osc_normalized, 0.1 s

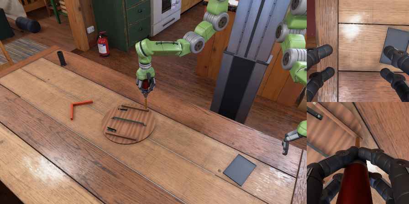R 464 -372 936, 2 0 -100, -86 52 -1, 0, tips 20 -5 145, 18 7 145, -18 7 145, -18 -10 146. L 528 379 1001, 29 -1 -96, 0 -100 1, 70, tips 19 43 145, 18 -43 145, -18 -43 145, -18 43 146. Base. Camera 1223 194 1710, -61 -41 -68, -56 83 0

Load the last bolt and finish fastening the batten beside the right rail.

[-0.001, 0.002, -0.007, 0.000, 0.000, 0.000, 1.00, 0.000, 0.000, 0.000, 0.000, 0.000, 0.000, 0.000, 0.000, 0.000, 0.000, 0.000, 0.000, 0.000, 0.000, 0.000, 0.000, 0.000, 0.000, -0.11, 0.000, 0.000, 0.000, 0.000, 0.000, 0.000, 0.000, 0.000, 0.000, 0.000, 0.000, 0.000, 0.000, 0.000, 0.000]
